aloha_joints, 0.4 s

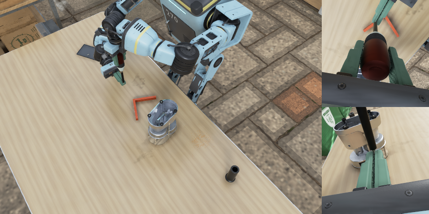R joints 62 24 -61 84 -59 43 -75, 490 53 204, 0 98 -19, 100 0 0, 2. L joints 117 19 -84 86 100 -100 -7, 491 64 376, 0 0 -100, -97 -26 0, 37. Torso joints 481. Base. Camera 878 887 1327, -33 -44 -83, -80 60 0
[2.044, 0.335, -1.473, 1.502, 1.743, -1.743, -0.116, 0.33, 1.080, 0.428, -1.061, 1.471, -1.022, 0.755, -1.305, 0.01, 0.481, 0.000, 0.000, 0.000]

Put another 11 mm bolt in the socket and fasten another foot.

[2.052, 0.337, -1.496, 1.504, 1.756, -1.725, 0.251, 0.24, 1.075, 0.426, -1.059, 1.467, -1.018, 0.757, -1.311, 0.00, 0.482, 0.000, 0.000, 0.000]
